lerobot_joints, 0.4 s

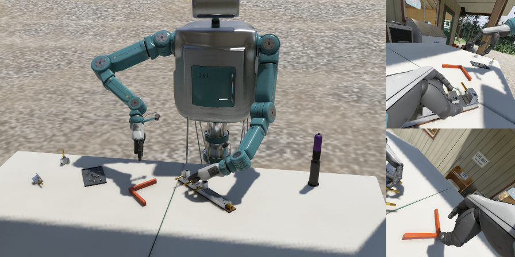R joints 52 67 -85 119 6 -44 78, 451 -265 902, 21 4 -98, 96 18 21, 25, tips 15 19 124, 15 74 126, 7 44 74. L joints 34 1 -25 46 78 -64 -29, 443 -33 816, -51 -61 -60, -77 64 1, 24, tips 15 -20 124, 16 -74 125, 7 -43 72. Torso joints 379. Base. Camera 2077 272 1841, -89 -17 -43, -18 98 -2
{"right_j1.pos": 52.3, "right_j2.pos": 67.1, "right_j3.pos": -85.2, "right_j4.pos": 119.2, "right_j5.pos": 5.6, "right_j6.pos": -44.3, "right_j7.pos": 77.7, "right_grip.pos": 26, "right_thumb_x.pos": 14.9, "right_thumb_y.pos": 19.1, "right_thumb_z.pos": 123.9, "right_index_x.pos": 15.3, "right_index_y.pos": 74.4, "right_index_z.pos": 125.5, "right_middle_x.pos": 6.6, "right_middle_y.pos": 43.6, "right_middle_z.pos": 73.9, "left_j1.pos": 34.1, "left_j2.pos": 0.7, "left_j3.pos": -25.1, "left_j4.pos": 45.6, "left_j5.pos": 78.3, "left_j6.pos": -63.5, "left_j7.pos": -29.4, "left_grip.pos": 25, "left_thumb_x.pos": 15.4, "left_thumb_y.pos": -19.7, "left_thumb_z.pos": 124.2, "left_index_x.pos": 15.7, "left_index_y.pos": -73.7, "left_index_z.pos": 124.8, "left_middle_x.pos": 6.6, "left_middle_y.pos": -43.1, "left_middle_z.pos": 71.7, "t1.pos": 379.1, "forward.pos": 0.0, "left.pos": 0.0, "turn_left.pos": 0.0}

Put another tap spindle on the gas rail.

{"right_j1.pos": 52.3, "right_j2.pos": 67.1, "right_j3.pos": -85.2, "right_j4.pos": 119.2, "right_j5.pos": 5.6, "right_j6.pos": -44.3, "right_j7.pos": 77.7, "right_grip.pos": 26, "right_thumb_x.pos": 15.1, "right_thumb_y.pos": 19.8, "right_thumb_z.pos": 123.9, "right_index_x.pos": 15.3, "right_index_y.pos": 75.1, "right_index_z.pos": 125.7, "right_middle_x.pos": 6.6, "right_middle_y.pos": 44.2, "right_middle_z.pos": 73.2, "left_j1.pos": 34.8, "left_j2.pos": 1.6, "left_j3.pos": -24.7, "left_j4.pos": 46.1, "left_j5.pos": 78.5, "left_j6.pos": -64.7, "left_j7.pos": -28.8, "left_grip.pos": 25, "left_thumb_x.pos": 15.5, "left_thumb_y.pos": -19.4, "left_thumb_z.pos": 124.3, "left_index_x.pos": 15.8, "left_index_y.pos": -73.8, "left_index_z.pos": 124.8, "left_middle_x.pos": 6.6, "left_middle_y.pos": -43.5, "left_middle_z.pos": 73.8, "t1.pos": 379.1, "forward.pos": 0.0, "left.pos": 0.0, "turn_left.pos": 0.0}
